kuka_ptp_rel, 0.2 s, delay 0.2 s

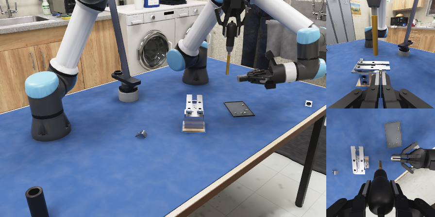R joints 44 29 49 78 90 -91, 468 150 377, 1 0 -100, 71 71 0, 35. L joints -8 35 85 40 54 6, 507 207 187, -70 -70 -15, -71 71 0, 2. Camera 1119 -760 592, -68 59 -44, 67 75 -1

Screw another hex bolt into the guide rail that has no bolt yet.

R: PTP_REL {A1 0.30, A2 3.87, A3 -7.49, A4 -3.63, A5 0.00, A6 0.29}
R: GRIP(24.9)
L: GRIP(0.0)
